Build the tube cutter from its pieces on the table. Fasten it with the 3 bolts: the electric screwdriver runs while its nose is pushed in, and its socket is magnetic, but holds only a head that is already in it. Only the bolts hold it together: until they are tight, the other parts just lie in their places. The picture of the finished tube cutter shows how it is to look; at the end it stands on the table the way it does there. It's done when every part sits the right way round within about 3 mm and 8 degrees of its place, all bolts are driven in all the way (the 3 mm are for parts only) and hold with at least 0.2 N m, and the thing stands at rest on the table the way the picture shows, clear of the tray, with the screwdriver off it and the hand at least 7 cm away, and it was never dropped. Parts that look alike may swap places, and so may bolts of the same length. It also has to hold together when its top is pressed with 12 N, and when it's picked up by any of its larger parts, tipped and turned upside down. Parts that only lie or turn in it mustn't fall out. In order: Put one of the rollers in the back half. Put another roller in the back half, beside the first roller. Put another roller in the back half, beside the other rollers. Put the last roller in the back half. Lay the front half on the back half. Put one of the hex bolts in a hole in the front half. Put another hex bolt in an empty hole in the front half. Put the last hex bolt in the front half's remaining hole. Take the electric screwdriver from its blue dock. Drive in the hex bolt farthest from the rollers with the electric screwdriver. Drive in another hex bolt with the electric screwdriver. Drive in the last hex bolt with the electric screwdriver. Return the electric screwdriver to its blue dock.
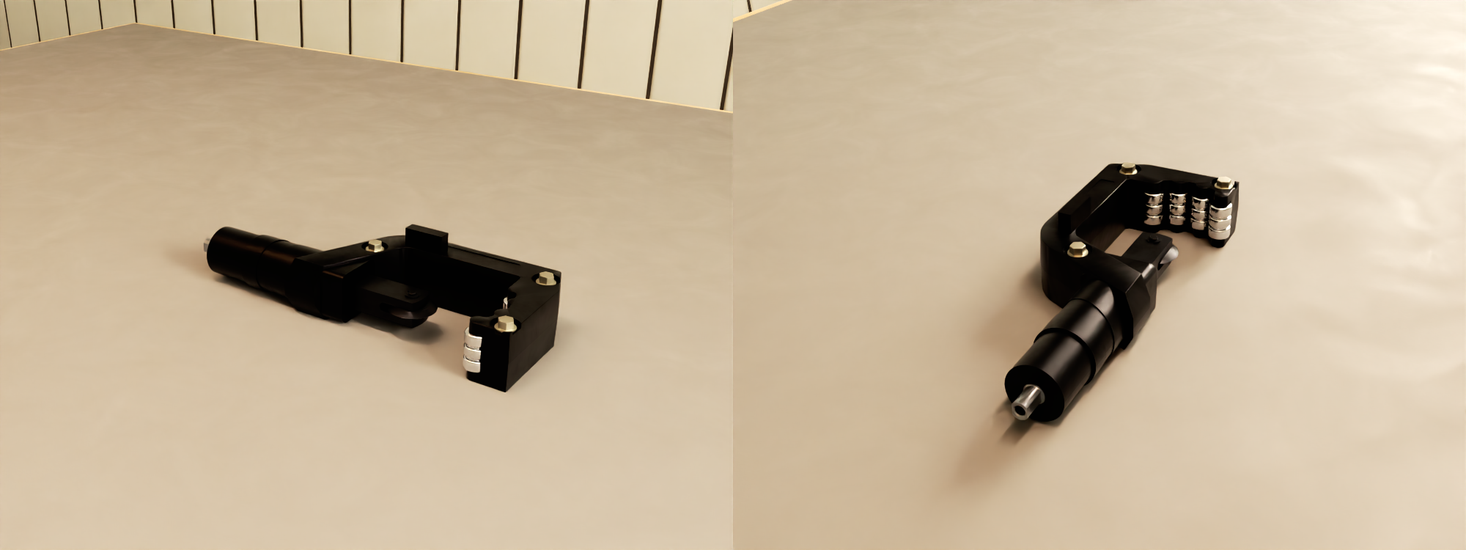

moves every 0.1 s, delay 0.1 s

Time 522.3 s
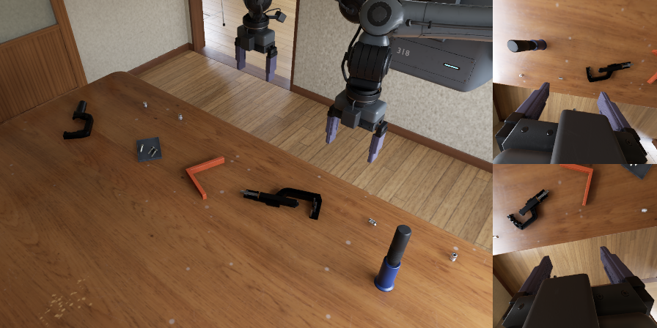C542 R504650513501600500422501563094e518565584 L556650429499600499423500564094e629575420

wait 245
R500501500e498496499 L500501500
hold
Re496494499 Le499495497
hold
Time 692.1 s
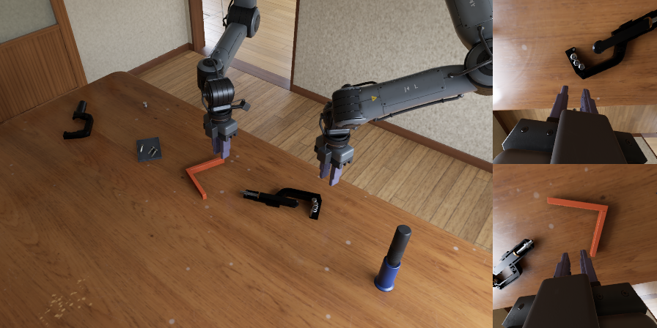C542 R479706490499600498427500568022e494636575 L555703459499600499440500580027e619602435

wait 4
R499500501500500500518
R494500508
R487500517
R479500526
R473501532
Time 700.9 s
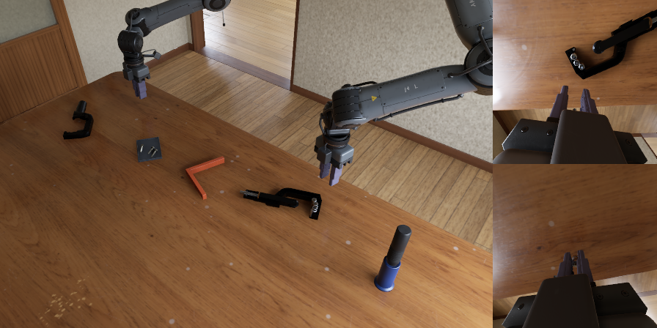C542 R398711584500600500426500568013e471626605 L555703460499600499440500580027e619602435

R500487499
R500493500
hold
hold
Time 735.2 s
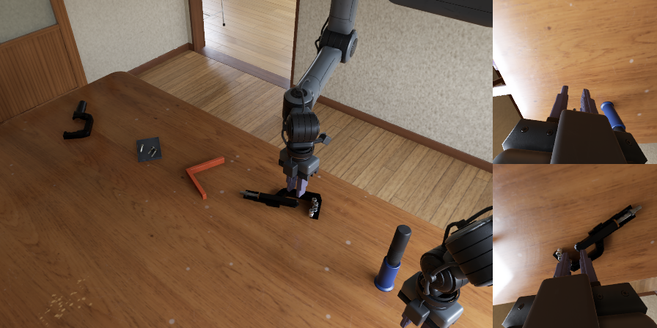C542 R528706453501600500426501568022e559635534 L577700351499600500444499583027e639597371

B507446500
B507442500
B508438501
B509435501
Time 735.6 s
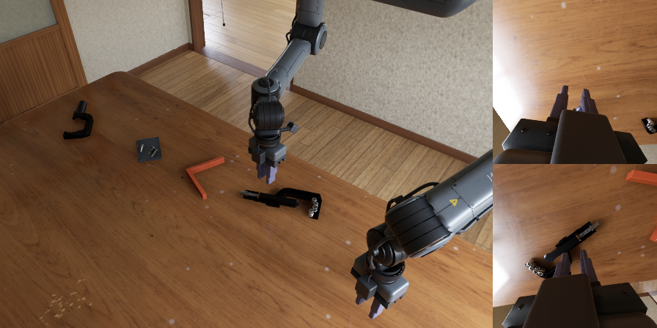C542 R506706466501600500426501568022e537635548 L555700364499600500444499583027e618597385

B509433500
B509431500
B509431501
B509432501
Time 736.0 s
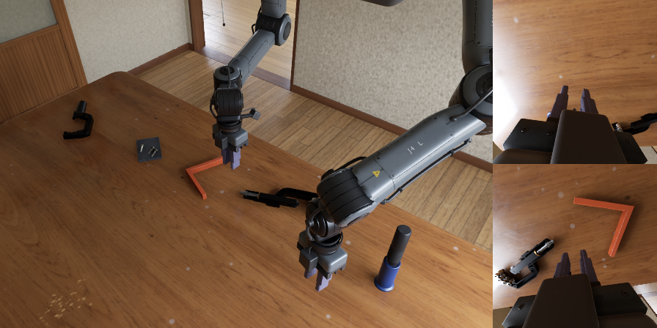C542 R480706482501600500426501567022e511635563 L529700380498600500444499583027e592597401

B509434500
B508436500
B508439501
B507444501
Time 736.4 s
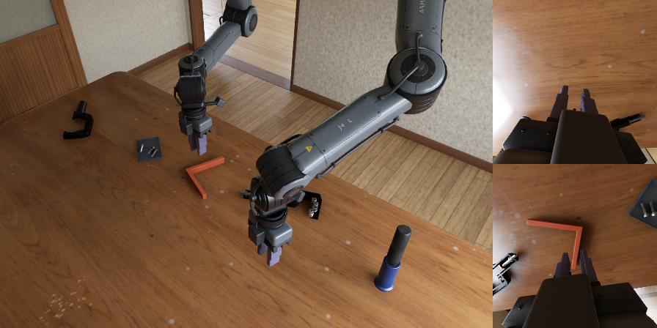C542 R455706497501600500426501567022e486635578 L505700396498600500444499583027e567597416

B507450500
B506456500
B505462500
B504468500
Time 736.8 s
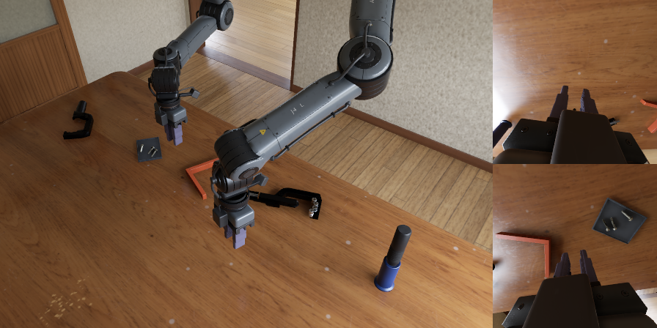C542 R438706508501600500426501567022e469635589 L487700406499600500444499583027e550597427

B503476500
B502484501
B501492500
hold
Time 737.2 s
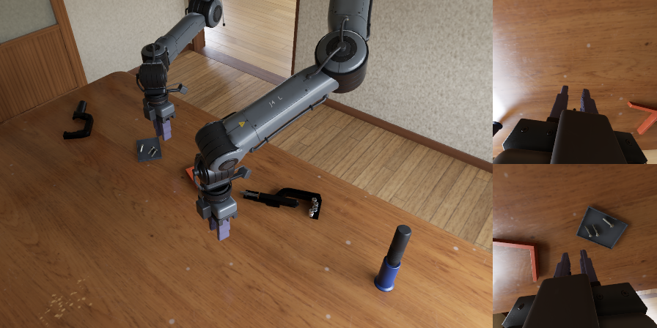C542 R431706512501600500426501567022e462635593 L481700410499600500444499583027e543597431

hold
hold
hold
hold
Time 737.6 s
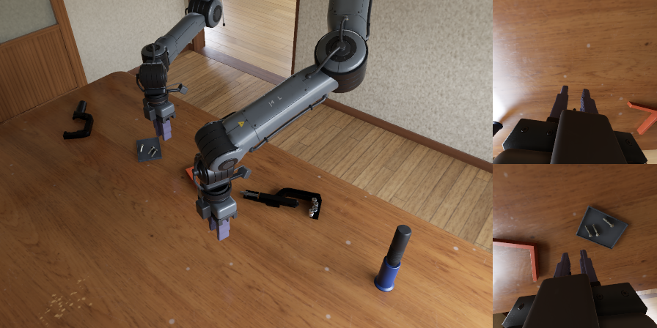C542 R432706512501600500426501567022e462635593 L481700410499600500444499583027e543597431

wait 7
R499500500500500500518
R493500504500498500500
R484500510500495500500
R474500517500491500500
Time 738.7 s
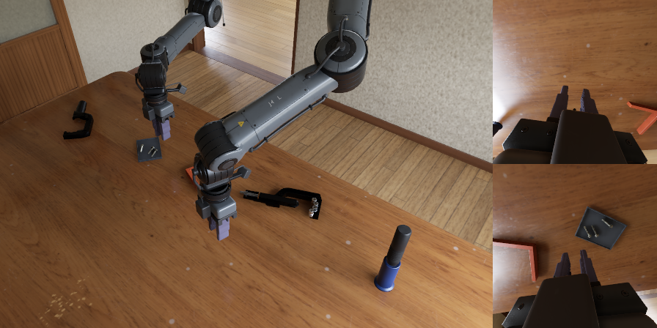C542 R429706513501600500424501565028e463635593 L481700410499600500444499583027e543597431

R465500522500488500500
R459500526500487500500
R457500528500487500500
R456500528500487500500
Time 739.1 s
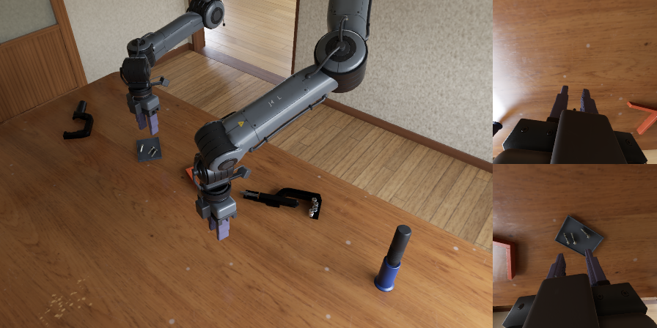C542 R413706523501600500414501551040e464636590 L481700410499600500444499583027e543597431

R456499526500487501500
R456499526501486501500
R454500527501486500500
R454500526500487500500
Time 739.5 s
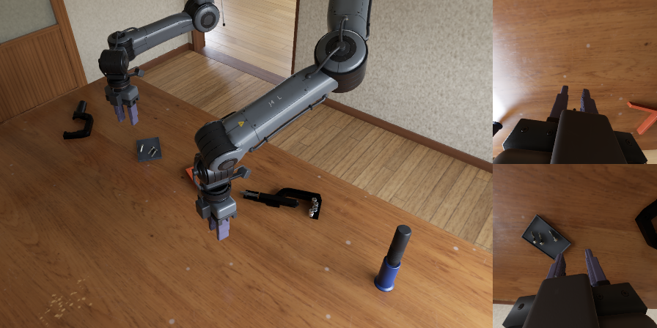C542 R394706535501600500405501532040e456636586 L481700410499600500444499583027e543597431

R455500526500487501500e462496503
R457500526500487501500
R457499527500486500500
R458500526500485500500
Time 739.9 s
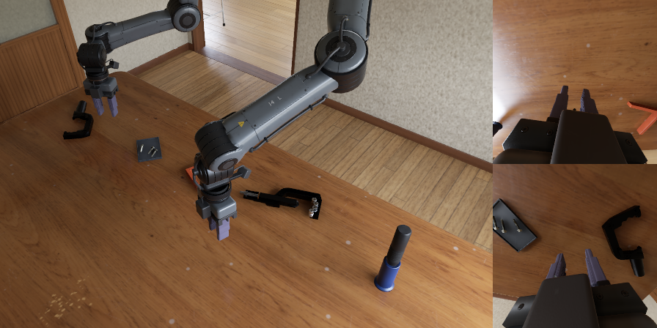C542 R374706547500600500401500512040e439634588 L481700410499600500444499583027e543597431

R457500525501485500500
R462501523501487500500
R468503519500490501500
R479508513499494501500
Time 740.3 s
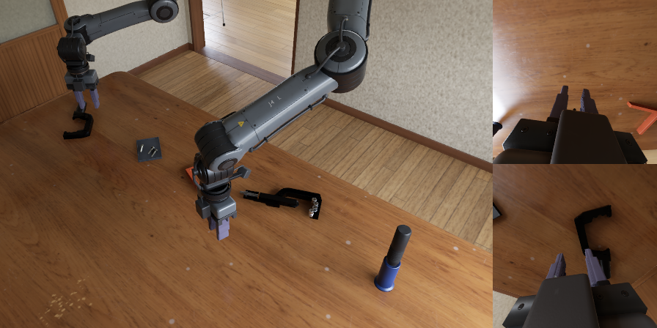C542 R356706557501600501400501490040e423627594 L481700410498600500444499583027e543597431

R489510507
R496507502500500500500
hold
hold
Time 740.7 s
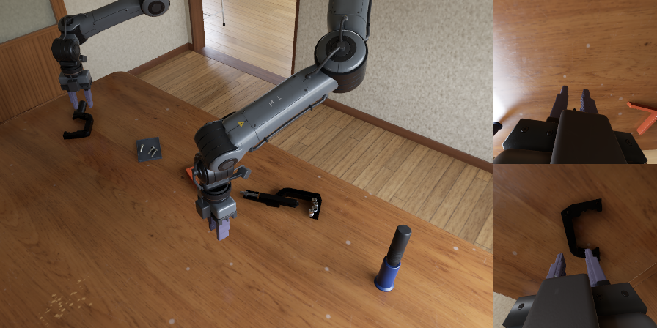C542 R352710560501600500401501487040e419625595 L481700410499600500444499583027e543597431

hold
hold
R500501500
hold
hold
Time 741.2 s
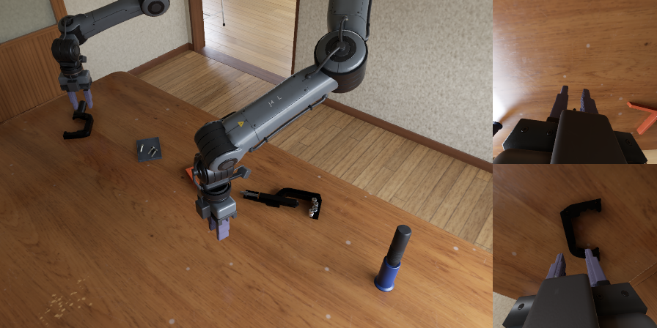C542 R352710560500600500401500487040e420625595 L481700410499600500444499583027e543597431

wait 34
R500502500500500500484
R500508501
R500514501
R500518501500499500500
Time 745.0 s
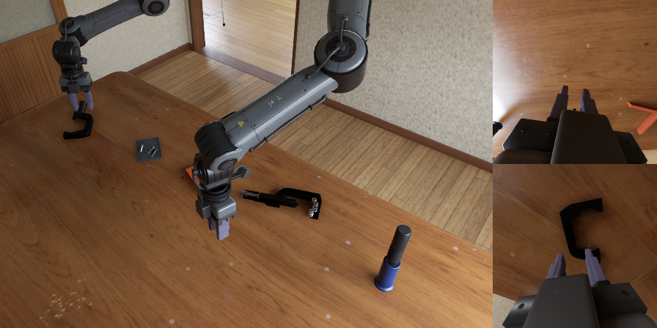C542 R352713560501600500401501487040e419625595 L481700410499600500444499583027e543597431

R499518500
R499515500
R499511500
R500509501
